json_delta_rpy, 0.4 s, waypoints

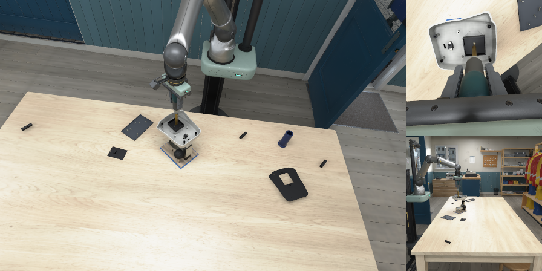R 585 -189 1094, -1 1 -100, -66 -75 0, 34. Base. Camera 1214 -102 1788, -57 4 -82, -7 99 9

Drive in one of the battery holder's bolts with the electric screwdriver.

{"arm": {"position": {"x": 0.9, "y": -1.6, "z": -1.0}, "rotation": {"roll": -0.2, "pitch": -0.1, "yaw": 0.0}, "grip": 0.22}, "base": {"forward": 0.0, "left": -0.1, "turn_left": 0.0}}
